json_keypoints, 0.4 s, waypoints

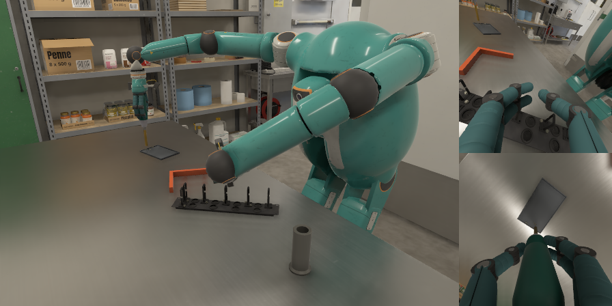R 495 -602 920, 0 3 -100, 60 80 2, 26, tips 0 -22 145, 12 20 146, -12 22 146. L 438 -8 864, -53 -71 -47, -85 48 23, 8, tips 0 13 146, 12 -12 147, -12 -13 147. Base. Camera 889 732 1259, -48 -80 -36, -85 52 -2
{"right": {"points": [495.0, -605.5, 1040.4, 480.9, -620.2, 920.0, 508.4, -583.3, 921.0], "thumb": [0.0, -22.2, 145.0], "index": [11.5, 19.9, 146.1], "middle": [-11.5, 21.9, 145.9]}, "left": {"points": [501.0, 77.1, 920.0, 425.9, -1.3, 866.9, 449.8, -14.7, 860.4], "thumb": [0.0, 13.1, 145.6], "index": [11.5, -11.7, 146.7], "middle": [-11.5, -12.6, 146.7]}, "base": [0.0, 0.0, 0.000]}

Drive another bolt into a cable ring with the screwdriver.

{"right": {"points": [496.9, -606.5, 1039.0, 487.6, -615.6, 918.7, 506.1, -590.7, 919.3], "thumb": [0.0, 4.0, 133.8], "index": [11.5, -0.8, 138.1], "middle": [-11.5, -1.5, 136.1]}, "left": {"points": [501.1, 77.6, 920.4, 425.9, -0.7, 867.3, 450.1, -14.3, 860.8], "thumb": [0.0, 13.3, 145.7], "index": [11.5, -11.8, 147.0], "middle": [-11.5, -12.4, 146.6]}, "base": [0.0, 0.1, 0.000]}
